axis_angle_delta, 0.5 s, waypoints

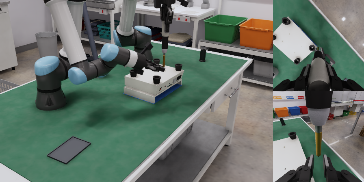R 508 -123 200, 46 79 -40, 87 -50 0, 20. L 521 -101 396, 0 -1 -100, 71 -70 1, 34. Camera 1165 -1284 704, -51 75 -43, 83 56 1

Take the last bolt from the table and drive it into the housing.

right position: -0.8 -4.6 2.0; rotation: -0.37 0.85 -0.36 6.5; gripper: 6.0
left position: -0.3 0.3 0.4; gripper: 2.5
